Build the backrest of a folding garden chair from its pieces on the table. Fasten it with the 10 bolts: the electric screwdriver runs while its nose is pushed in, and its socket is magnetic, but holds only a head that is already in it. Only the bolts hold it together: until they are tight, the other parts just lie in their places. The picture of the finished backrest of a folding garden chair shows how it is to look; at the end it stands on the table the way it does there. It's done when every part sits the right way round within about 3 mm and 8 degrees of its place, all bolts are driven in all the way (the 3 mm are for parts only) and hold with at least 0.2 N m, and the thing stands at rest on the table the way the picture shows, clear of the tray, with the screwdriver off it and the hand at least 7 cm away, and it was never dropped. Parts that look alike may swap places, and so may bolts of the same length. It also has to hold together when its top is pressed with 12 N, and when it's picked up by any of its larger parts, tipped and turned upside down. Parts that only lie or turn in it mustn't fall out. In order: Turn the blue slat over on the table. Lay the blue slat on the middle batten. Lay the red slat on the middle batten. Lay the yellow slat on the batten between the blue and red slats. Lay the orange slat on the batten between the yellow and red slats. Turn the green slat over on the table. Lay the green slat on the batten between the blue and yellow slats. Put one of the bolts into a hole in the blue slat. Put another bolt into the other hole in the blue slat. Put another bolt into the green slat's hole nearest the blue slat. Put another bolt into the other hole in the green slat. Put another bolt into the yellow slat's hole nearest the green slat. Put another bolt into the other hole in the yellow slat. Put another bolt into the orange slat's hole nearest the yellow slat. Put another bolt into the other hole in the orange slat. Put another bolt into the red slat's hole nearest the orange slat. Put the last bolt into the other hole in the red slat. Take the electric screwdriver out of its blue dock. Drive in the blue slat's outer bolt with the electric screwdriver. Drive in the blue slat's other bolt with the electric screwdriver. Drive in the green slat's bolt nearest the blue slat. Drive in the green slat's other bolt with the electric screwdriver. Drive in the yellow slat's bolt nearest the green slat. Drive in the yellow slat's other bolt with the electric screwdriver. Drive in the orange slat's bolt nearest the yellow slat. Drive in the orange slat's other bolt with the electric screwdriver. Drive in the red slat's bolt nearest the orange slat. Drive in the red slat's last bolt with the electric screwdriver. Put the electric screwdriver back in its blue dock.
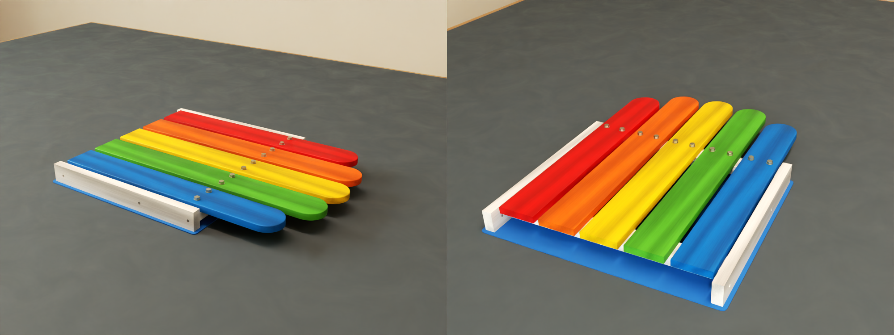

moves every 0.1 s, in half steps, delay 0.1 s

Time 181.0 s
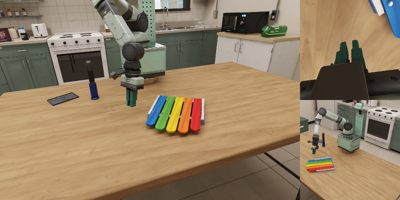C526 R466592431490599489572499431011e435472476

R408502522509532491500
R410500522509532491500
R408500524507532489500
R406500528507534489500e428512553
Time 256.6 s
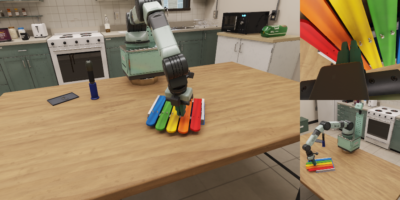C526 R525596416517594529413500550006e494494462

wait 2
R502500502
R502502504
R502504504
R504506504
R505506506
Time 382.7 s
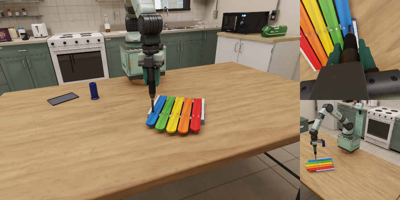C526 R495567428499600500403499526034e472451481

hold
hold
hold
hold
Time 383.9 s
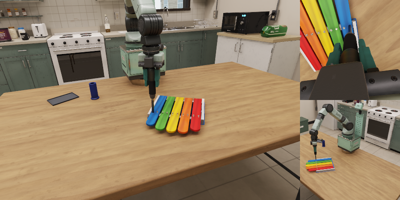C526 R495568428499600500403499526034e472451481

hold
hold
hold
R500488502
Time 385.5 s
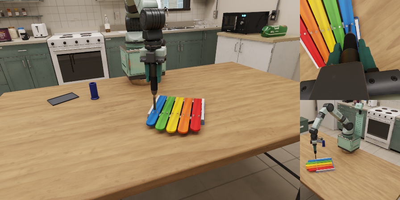C526 R497563427500600500404499526034e473450482

R504500500
R508502499
R508502499
R510502499
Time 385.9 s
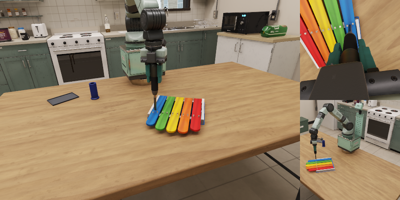C526 R499563427500600501404499526034e474450482

R510500497
R506500497
R504500498
R502502500
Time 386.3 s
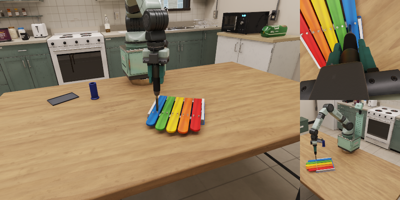C526 R500564427499600501404499526034e475451481

R500502500
R498504500
R500504500
R500504500
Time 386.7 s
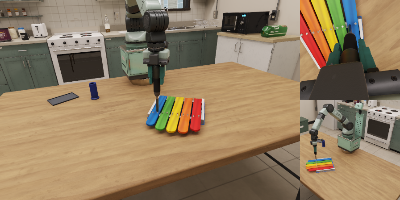C526 R500565426500600500404499526034e475451481

R500504500
R500506500
hold
R500506502
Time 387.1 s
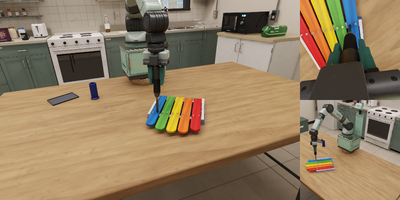C526 R500566426500600500404499526034e475452480

hold
hold
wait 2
R500506500
R500510500
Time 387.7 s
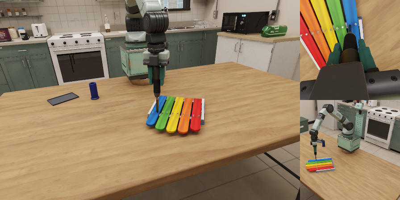C526 R500566426500600500404499526034e475452480

R500512500
hold
R498510500
hold
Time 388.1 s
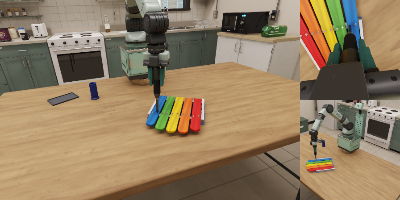C526 R500566426499600501404499526034e475452480

R498510500
R500510500
hold
hold
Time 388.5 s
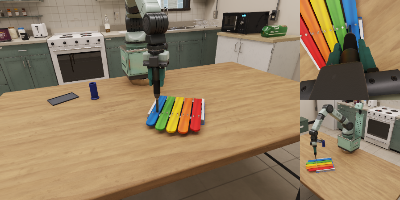C526 R500567426500600501404499526034e475452480

R500510500
hold
R500510500
hold
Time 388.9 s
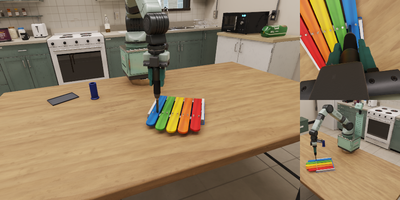C526 R500567426499600501404499526034e475453480

R500512500
hold
hold
R500510500
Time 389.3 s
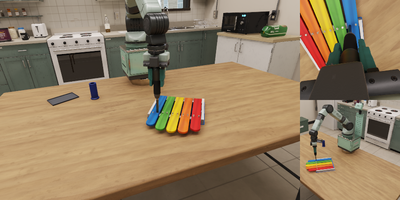C526 R500567426500600501404499526034e475453479

hold
hold
R500510500
hold
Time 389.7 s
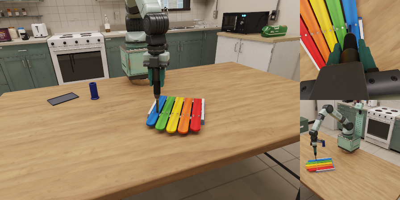C526 R500567426500600501404499526034e475453479

hold
R500510500
hold
R500512502
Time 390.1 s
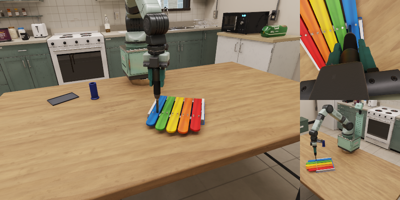C526 R500567426499600501404499526034e475453479

hold
hold
hold
hold
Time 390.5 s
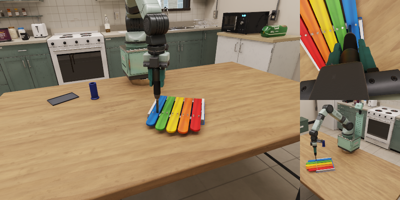C526 R500567426499600501404499526034e475453479

hold
hold
hold
hold
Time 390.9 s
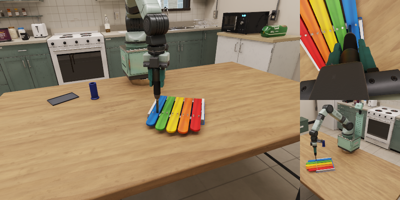C526 R500568426499600501404499526034e475453479

hold
hold
R498508502
hold
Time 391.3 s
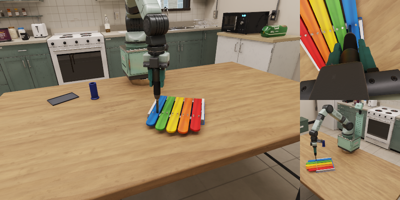C526 R500568426499600501404499526034e475453479

hold
hold
hold
R500504500
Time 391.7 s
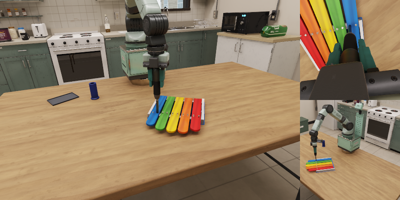C526 R500568426500600501403500526034e475453479

R500480502
R500458502
R506468499
R514492495
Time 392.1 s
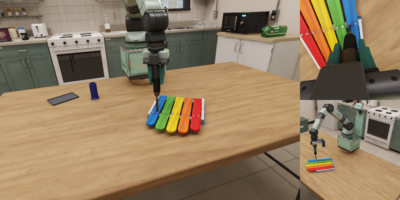C526 R500562426500600500404500526034e475450482

R514504495
R510504495
R506500497
hold
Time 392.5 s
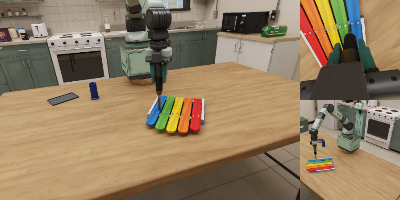C526 R503563425499600501404499526034e477451481

hold
hold
hold
hold
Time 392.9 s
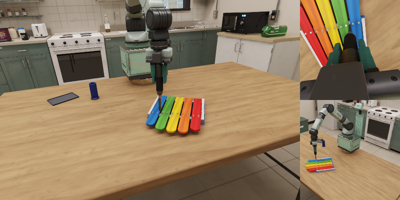C526 R503563425500600500404499526034e477451481

hold
hold
hold
hold
